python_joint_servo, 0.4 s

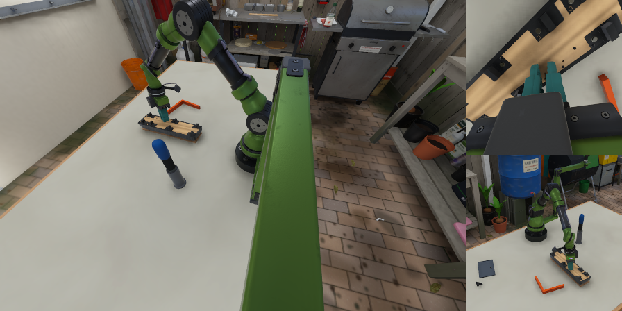R joints 8 36 -8 94 -1 58 -94, 460 -94 59, 6 8 -99, 82 -58 0, 11. Camera -3 427 540, 14 -60 -78, -97 -23 0
arm.servo_j([0.140, 0.630, -0.146, 1.633, -0.021, 1.006, -1.640])
arm.gripper.move(0.011)

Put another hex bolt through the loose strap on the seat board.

arm.servo_j([0.160, 0.622, -0.133, 1.643, -0.001, 0.996, -1.658])
